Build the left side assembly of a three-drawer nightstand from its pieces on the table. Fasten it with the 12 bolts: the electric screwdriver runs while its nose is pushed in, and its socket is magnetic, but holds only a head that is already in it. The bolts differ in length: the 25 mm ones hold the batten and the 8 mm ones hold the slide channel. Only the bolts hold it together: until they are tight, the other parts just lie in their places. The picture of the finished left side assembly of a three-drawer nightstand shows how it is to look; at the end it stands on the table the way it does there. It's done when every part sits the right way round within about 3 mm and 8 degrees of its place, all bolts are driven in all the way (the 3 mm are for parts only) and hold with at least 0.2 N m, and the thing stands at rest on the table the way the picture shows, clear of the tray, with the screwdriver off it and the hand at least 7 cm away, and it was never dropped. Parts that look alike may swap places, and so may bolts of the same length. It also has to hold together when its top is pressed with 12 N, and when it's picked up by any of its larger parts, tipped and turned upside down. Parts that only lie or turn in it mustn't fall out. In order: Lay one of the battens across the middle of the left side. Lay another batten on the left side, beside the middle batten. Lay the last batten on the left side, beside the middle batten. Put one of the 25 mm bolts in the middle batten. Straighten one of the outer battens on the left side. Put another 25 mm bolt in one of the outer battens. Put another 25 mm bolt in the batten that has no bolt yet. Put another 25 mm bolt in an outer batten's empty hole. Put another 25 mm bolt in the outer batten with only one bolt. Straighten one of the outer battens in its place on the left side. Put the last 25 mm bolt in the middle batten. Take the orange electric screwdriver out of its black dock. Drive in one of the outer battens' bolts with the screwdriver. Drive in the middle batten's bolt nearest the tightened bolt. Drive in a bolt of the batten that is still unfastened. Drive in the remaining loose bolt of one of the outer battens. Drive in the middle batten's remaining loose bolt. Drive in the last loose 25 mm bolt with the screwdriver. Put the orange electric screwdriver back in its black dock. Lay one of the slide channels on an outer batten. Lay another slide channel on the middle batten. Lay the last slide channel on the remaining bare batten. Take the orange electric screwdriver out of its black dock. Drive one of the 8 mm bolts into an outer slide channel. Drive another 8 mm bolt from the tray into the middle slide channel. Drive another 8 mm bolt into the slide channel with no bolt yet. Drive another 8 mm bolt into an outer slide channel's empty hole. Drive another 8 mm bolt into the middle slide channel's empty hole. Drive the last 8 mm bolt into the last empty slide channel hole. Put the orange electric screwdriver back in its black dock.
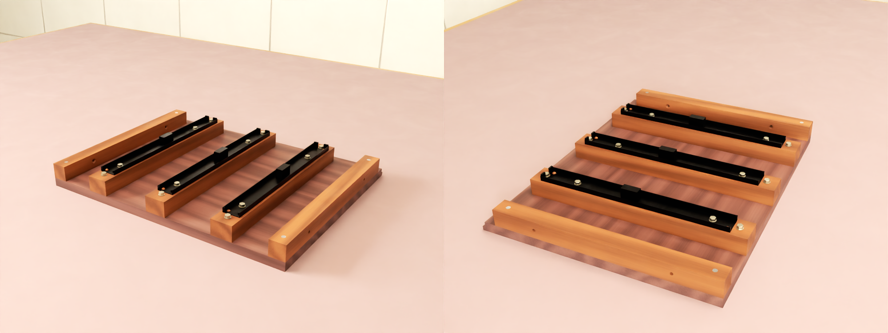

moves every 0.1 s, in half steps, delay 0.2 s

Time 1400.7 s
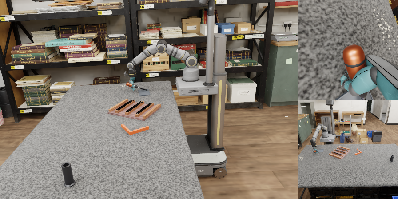C522 R454679773528581449467558574000t513533602i518539604m503536601e518587759

R506496501
R506498501
R506498503
R500498502
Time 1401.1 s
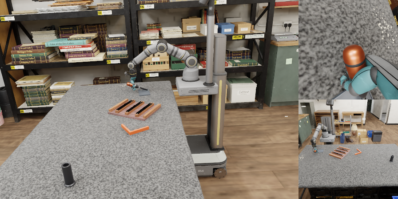C522 R455678773528581449467558574000t513533602i518540604m503536601e518586759

hold
hold
hold
hold
